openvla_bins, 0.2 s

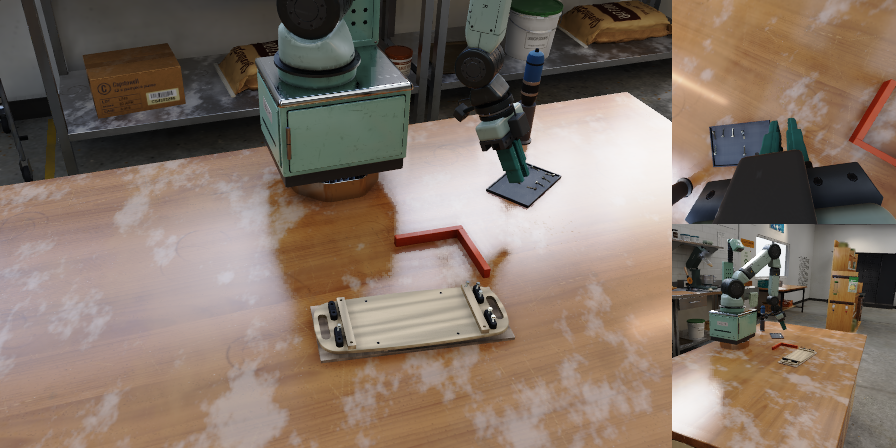R 341 -95 1282, 39 85 35, -60 53 -59, 12. Camera 1541, 0 -81 -59

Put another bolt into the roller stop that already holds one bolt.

136 118 157 108 143 118 33
